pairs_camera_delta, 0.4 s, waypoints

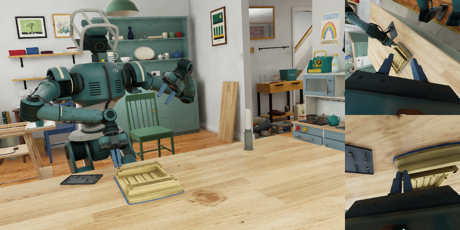R -228 204 1276, 24 94 -24, 92 -14 36, 6. L -44 -80 1476, -50 81 -30, 62 58 53, 48. Base. Camera 447, -8 -98 -16

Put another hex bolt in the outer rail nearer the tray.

R: position x=+0 y=+2 z=+1 grip=-6
